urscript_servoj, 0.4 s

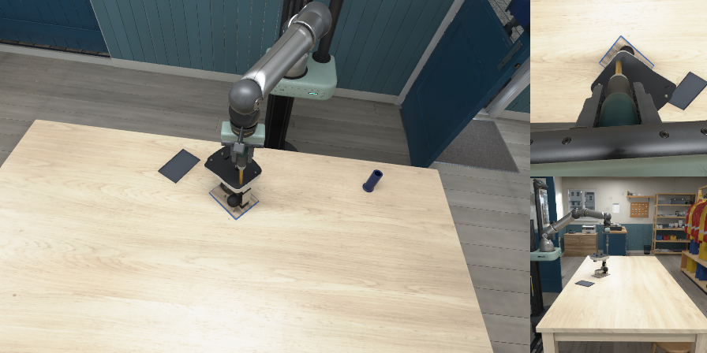R joints -8 52 -45 59 34 81 147, 678 -145 1103, 0 0 -100, 6 -100 0, 34. Torso joints 583. Base. Camera 1214 -108 1788, -57 4 -82, -7 99 9
servoj([-0.1350, 0.8993, -0.7853, 1.0240, 0.5972, 1.4199, 2.5592])
rq_move(176)
set_torso([0.583])
set_base([0.000, 0.000, 0.0000])

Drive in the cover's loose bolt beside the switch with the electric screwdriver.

servoj([-0.1308, 0.9116, -0.7802, 1.0208, 0.6007, 1.4191, 2.5603])
rq_move(199)
